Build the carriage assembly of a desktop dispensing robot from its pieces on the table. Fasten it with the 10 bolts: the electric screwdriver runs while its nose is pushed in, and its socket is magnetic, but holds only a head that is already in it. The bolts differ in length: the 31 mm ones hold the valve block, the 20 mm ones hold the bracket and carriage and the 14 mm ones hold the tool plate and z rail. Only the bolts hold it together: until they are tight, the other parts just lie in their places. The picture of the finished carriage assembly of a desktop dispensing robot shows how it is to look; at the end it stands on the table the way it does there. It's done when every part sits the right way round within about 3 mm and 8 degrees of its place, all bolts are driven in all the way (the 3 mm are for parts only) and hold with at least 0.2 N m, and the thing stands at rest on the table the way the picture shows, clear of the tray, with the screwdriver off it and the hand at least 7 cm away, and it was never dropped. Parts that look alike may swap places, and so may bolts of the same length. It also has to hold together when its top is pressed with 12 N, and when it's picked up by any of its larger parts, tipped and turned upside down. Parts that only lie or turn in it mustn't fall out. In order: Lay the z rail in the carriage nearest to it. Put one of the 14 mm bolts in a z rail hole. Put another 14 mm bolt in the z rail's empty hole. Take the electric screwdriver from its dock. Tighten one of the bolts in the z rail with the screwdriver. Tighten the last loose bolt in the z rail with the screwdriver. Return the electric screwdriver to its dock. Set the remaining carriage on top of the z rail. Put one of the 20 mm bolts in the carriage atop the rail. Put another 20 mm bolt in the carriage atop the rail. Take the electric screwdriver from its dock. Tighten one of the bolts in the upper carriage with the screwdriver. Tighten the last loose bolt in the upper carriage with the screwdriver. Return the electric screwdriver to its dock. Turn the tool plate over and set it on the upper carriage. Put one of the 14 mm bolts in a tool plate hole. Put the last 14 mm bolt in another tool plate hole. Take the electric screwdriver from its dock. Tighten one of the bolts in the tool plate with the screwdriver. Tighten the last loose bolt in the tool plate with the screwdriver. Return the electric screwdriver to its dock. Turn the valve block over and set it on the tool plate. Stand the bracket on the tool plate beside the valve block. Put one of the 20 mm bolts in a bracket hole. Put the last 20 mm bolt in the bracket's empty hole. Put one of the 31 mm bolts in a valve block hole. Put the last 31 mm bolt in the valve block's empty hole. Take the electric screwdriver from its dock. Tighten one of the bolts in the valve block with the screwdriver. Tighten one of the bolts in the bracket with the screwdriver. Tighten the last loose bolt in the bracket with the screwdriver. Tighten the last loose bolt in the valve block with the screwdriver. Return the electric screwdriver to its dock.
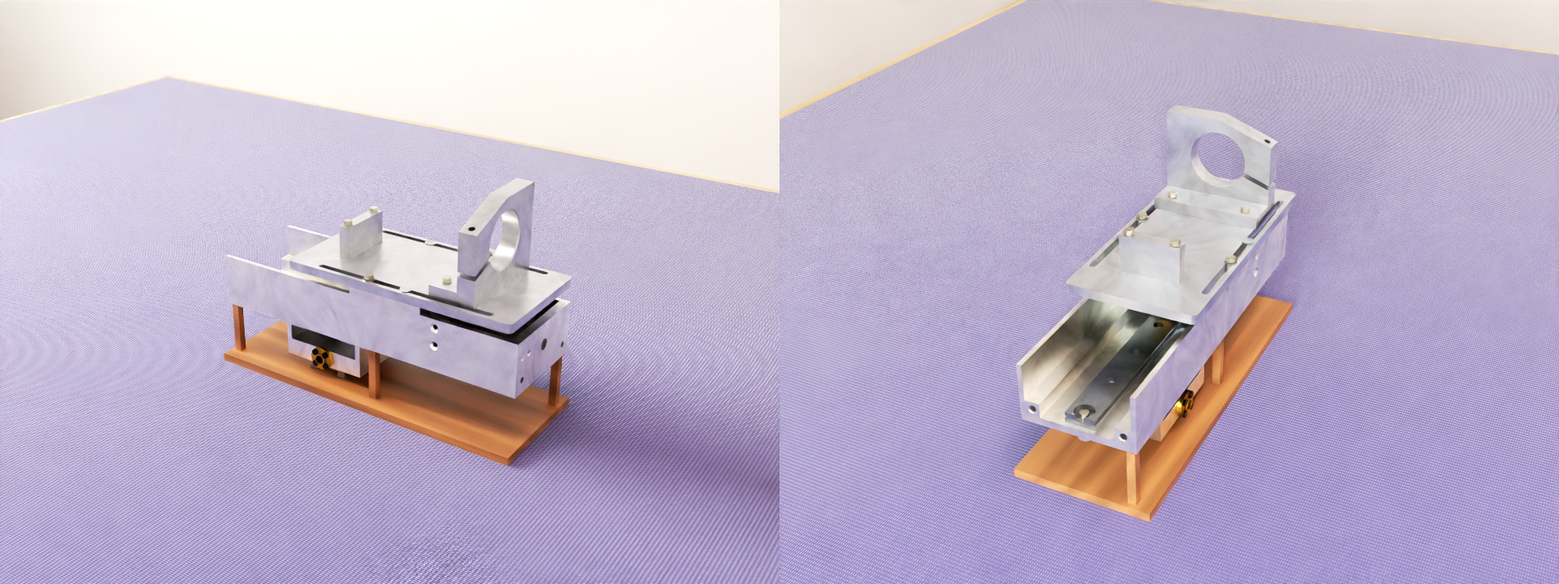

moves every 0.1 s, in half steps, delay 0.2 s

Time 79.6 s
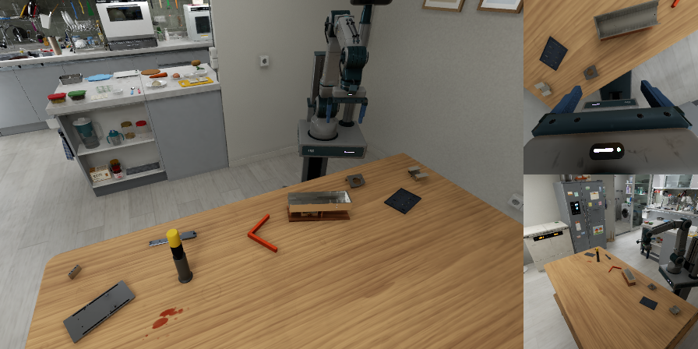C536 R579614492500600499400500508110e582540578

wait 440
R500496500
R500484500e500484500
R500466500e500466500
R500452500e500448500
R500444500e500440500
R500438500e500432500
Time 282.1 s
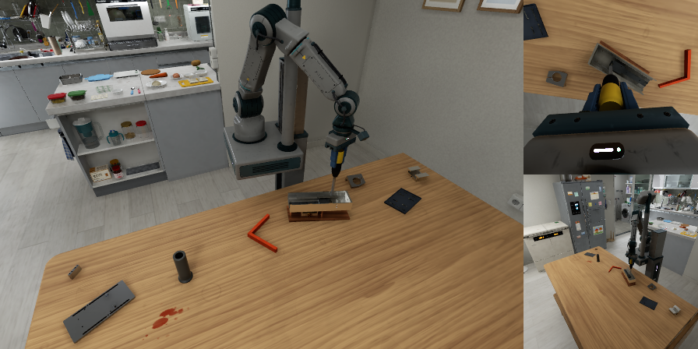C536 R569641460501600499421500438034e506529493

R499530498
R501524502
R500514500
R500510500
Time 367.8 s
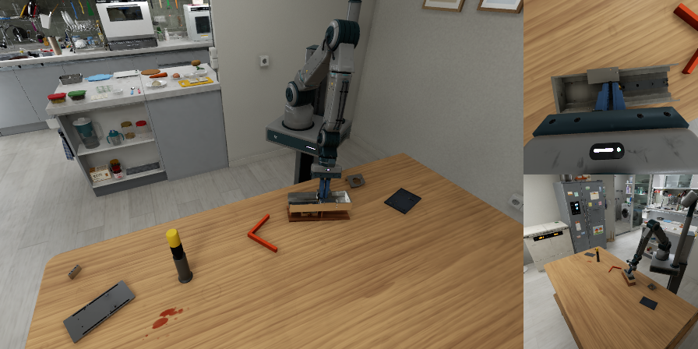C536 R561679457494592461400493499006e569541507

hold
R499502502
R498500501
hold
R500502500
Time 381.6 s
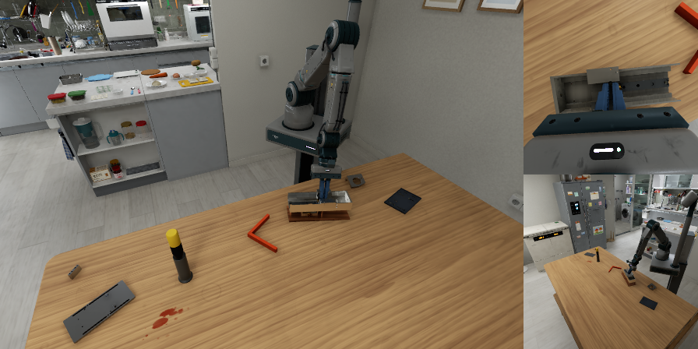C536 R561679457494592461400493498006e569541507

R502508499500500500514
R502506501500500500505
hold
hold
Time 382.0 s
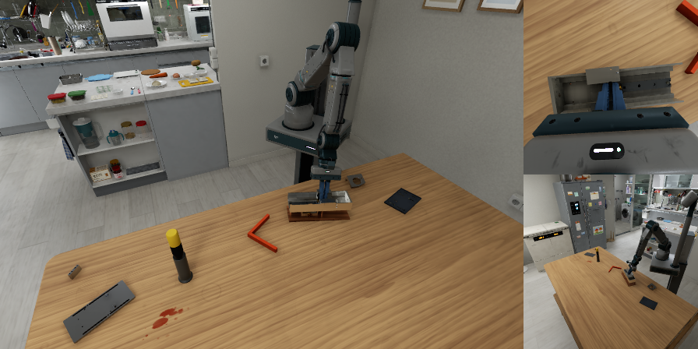C536 R561681457494592461400493499006e569543506

hold
R500500500
R498496501
R498484499
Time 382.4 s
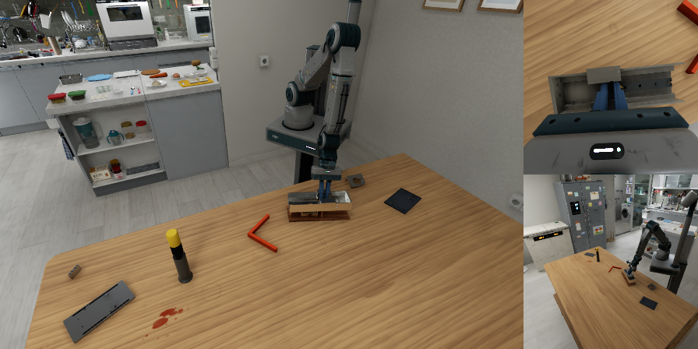C536 R561681457494592461400493498011e570543506

R502468501499502498500
R514454507498510492500
R535450513494518487500
R563460520492530477500
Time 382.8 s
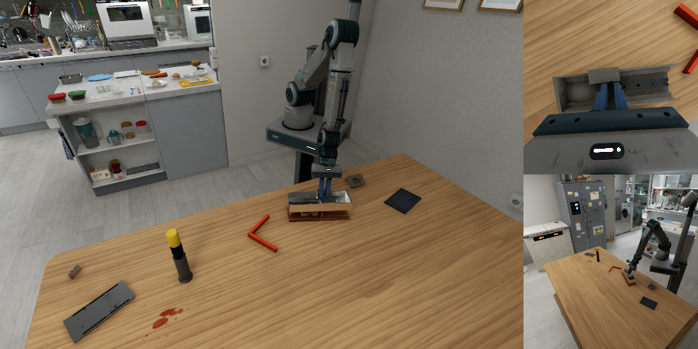C536 R561677457494592461400494500011e569540508

R586476527492540469500
R595490528492546463500
R591496529491548459500
R586498527492548456500
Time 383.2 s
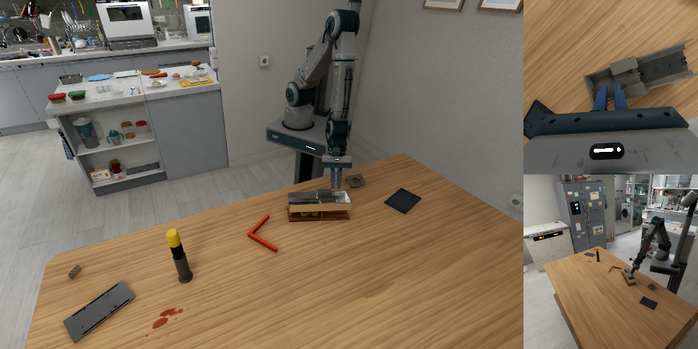C536 R575670461501590457403512522011e570534517

R583498525494548456500
R581498524496548454500
R579500524498548453500
R575500525499546451500
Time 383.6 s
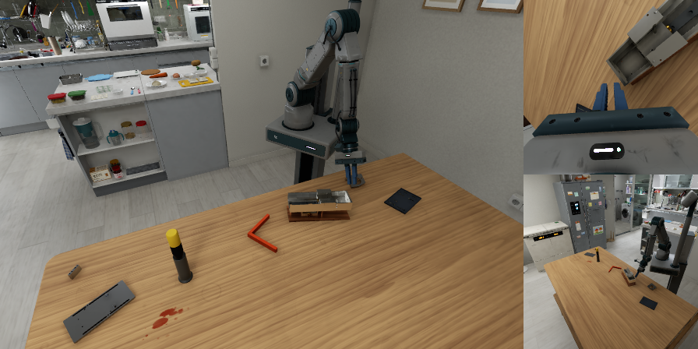C536 R593669467511586450424540552011e570534517

R578500527501546450500
R578500527502546448500
R579500524504544447500
R577500525506542447500
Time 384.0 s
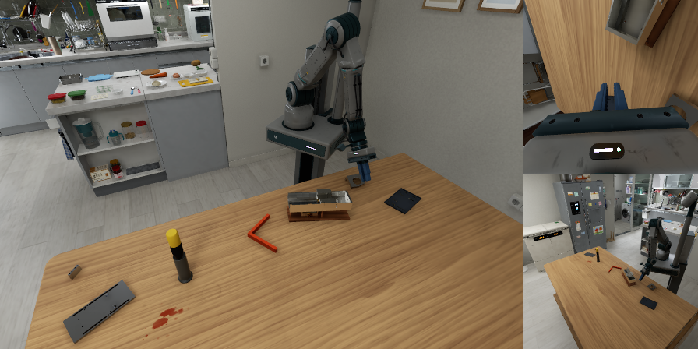C536 R609669471522580444463560571011e569538512

R579500524508540446500
R581500526510540445500
R581504526512538445500
R581510526512536445500
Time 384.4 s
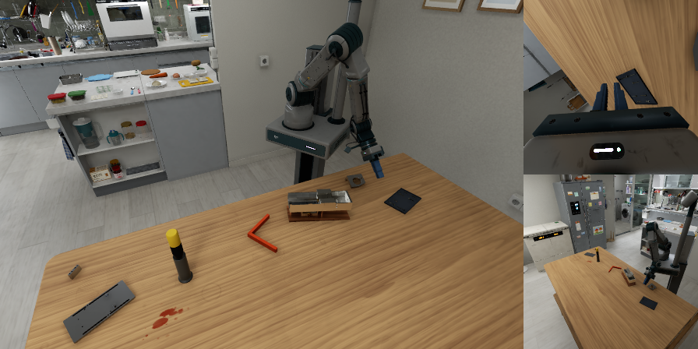C536 R625669476533572439510562578011e571545504

R578520527514534444500
R575532523515534446500
R568546521516532446500
R561564519517528448500
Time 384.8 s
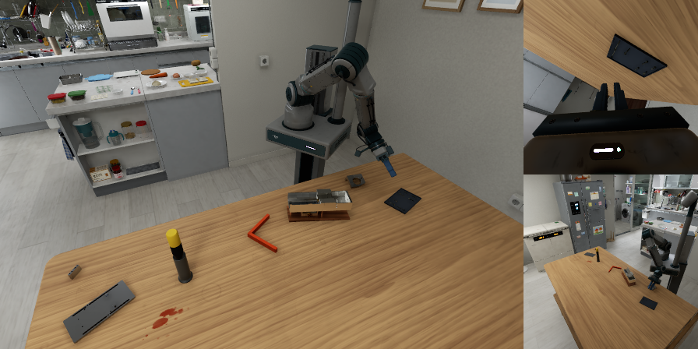C536 R639671480542564436546546576011e576558494

R550574516516524450500e531632461
R532576512514518459500
R517566508510514468500
R505552503507508479500
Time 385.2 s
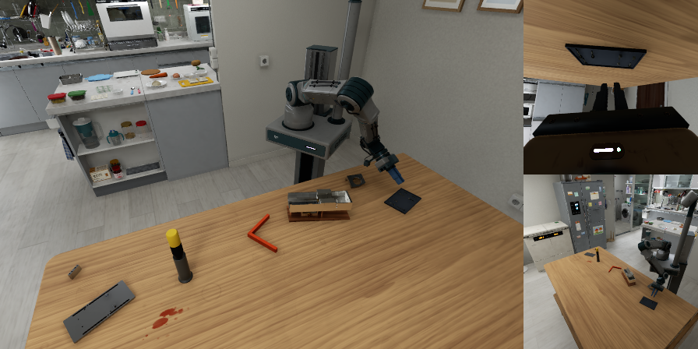C536 R652685484550554432575512565011e582583484

R502536501503504489500
R501518502
hold
hold
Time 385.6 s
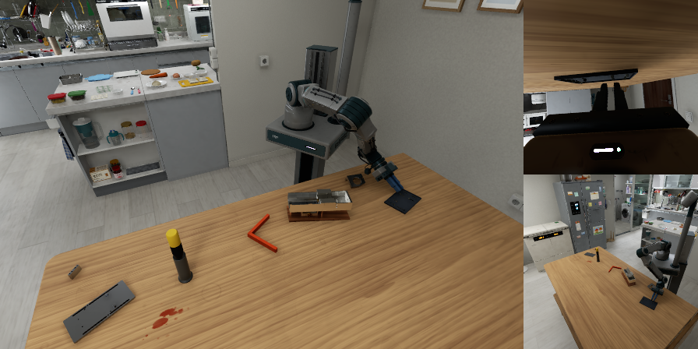C536 R654695485553550432579499561011e583600481

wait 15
R504504499
R508510498
R510512497
R507510496
